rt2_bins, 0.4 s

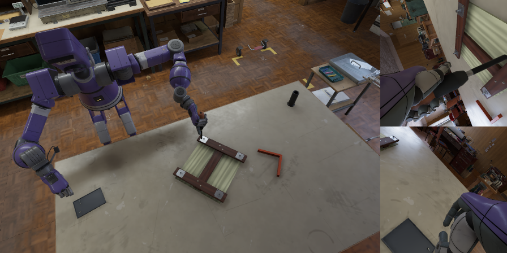R 557 -210 174, 2 -2 -100, 92 39 1, 4, tips 18 33 106, 18 61 108, 6 44 74, -10 40 66. L 495 526 214, 47 82 -34, -85 52 9, 0, tips 65 -96 79, 21 -30 72, 5 -26 64, -11 -25 57. Base. Camera 1136 202 1119, -58 19 -79, 37 93 -5

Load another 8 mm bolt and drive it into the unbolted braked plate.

0 128 127 128 131 132 119 244 128 128 128 128 128 128 128 128 128 128 128 128 129 129 117 129 128 128 255 128 128 128 128 128 128 128 128 128 128 128 128 128 128 128
